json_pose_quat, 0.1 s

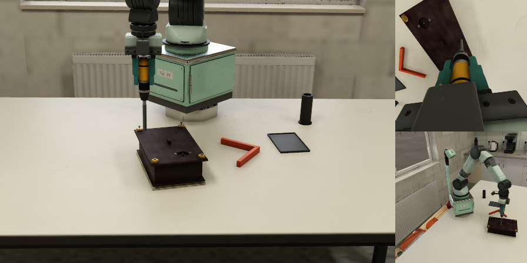R 229 -436 268, 1 -1 -100, -71 -70 0, 30. Camera 1315 -1418 710, -62 69 -38, 74 68 2
{"arm": {"position": [0.229, -0.436, 0.268], "rotation": [0.004, 0.922, -0.387, 0.007], "gripper": 0.030}}

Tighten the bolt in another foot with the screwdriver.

{"arm": {"position": [0.183, -0.409, 0.274], "rotation": [-0.001, 0.922, -0.388, 0.003], "gripper": 0.000}}
